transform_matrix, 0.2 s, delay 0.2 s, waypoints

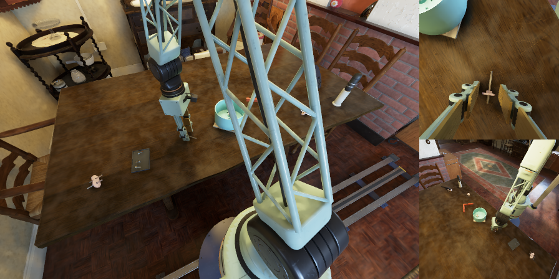R 582 64 38, -7 -9 -99, -81 59 0, 46. Base. Camera 48 179 670, 56 -25 -79, -41 -91 0
matrix: -0.581 -0.810 -0.072 0.582 -0.805 0.586 -0.092 0.064 0.117 0.005 -0.993 0.038; gripper: 0.046
base: 0.000 0.000 0.000

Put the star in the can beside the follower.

matrix: -0.582 -0.810 -0.071 0.582 -0.805 0.586 -0.092 0.064 0.116 0.004 -0.993 0.036; gripper: 0.006
